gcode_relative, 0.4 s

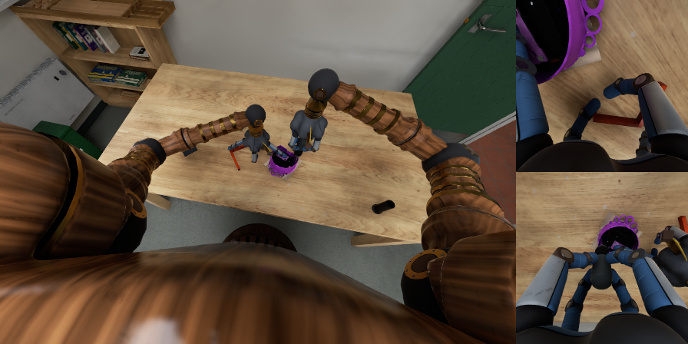R 544 -92 215, -1 -1 -100, 71 70 -1, 30, tips 0 -24 178, 24 0 178, 0 26 178, -26 -1 178. L 569 107 35, 0 -1 -100, -100 -1 0, 15, tips 0 18 163, 148 0 155, 0 -17 163, -146 0 157. Base. Camera 96 12 829, 42 8 -90, 18 -98 0

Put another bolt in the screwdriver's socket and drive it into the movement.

T1 G91 G1 X0.5 Y0.3 Z5.8 A0.0 B0.0 C0.0 S14.5
T1 M100 (ring) 1.1 0.5 0.0
T2 G91 G1 X0.0 Y0.0 Z0.0 A0.0 B0.0 C0.0 S15.4
T2 M100 (index) 0.7 -0.3 -0.7
